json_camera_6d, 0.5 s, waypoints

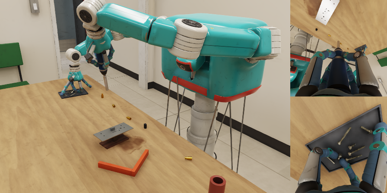R -391 -27 1502, 0 92 39, -72 -27 64, 10, tips 0 -12 111, 96 0 109, 0 12 111, -92 0 112. L -155 -123 932, 0 61 79, -83 44 -34, 24, tips 0 17 122, 19 0 122, 0 -20 122, -19 0 122. Base. Camera 1315, 1 -92 -38
{"right": {"position": [-0.391, -0.027, 1.502], "rotation": [-0.689, 0.277, -0.670, -0.725, -0.268, 0.635], "gripper": 0.010, "thumb": [0.000, -0.012, 0.111], "index": [0.096, 0.000, 0.109], "middle": [0.000, 0.012, 0.111], "ring": [-0.092, 0.000, 0.112]}, "left": {"position": [-0.155, -0.123, 0.932], "rotation": [0.555, 0.656, -0.512, -0.832, 0.438, -0.340], "gripper": 0.024, "thumb": [0.000, 0.017, 0.122], "index": [0.019, 0.000, 0.122], "middle": [0.000, -0.020, 0.122], "ring": [-0.019, 0.000, 0.122]}, "base": [0.000, 0.000, 0.000]}

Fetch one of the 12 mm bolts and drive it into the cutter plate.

{"right": {"position": [-0.391, -0.026, 1.502], "rotation": [-0.689, 0.277, -0.670, -0.725, -0.267, 0.635], "gripper": 0.000, "thumb": [0.000, -0.004, 0.110], "index": [0.096, 0.000, 0.109], "middle": [0.000, 0.004, 0.110], "ring": [-0.096, 0.000, 0.108]}, "left": {"position": [-0.155, -0.123, 0.931], "rotation": [0.555, 0.656, -0.512, -0.832, 0.439, -0.340], "gripper": 0.009, "thumb": [-0.001, -0.008, 0.106], "index": [-0.016, -0.004, 0.096], "middle": [-0.003, 0.021, 0.082], "ring": [0.021, -0.003, 0.086]}, "base": [0.000, 0.000, 0.001]}
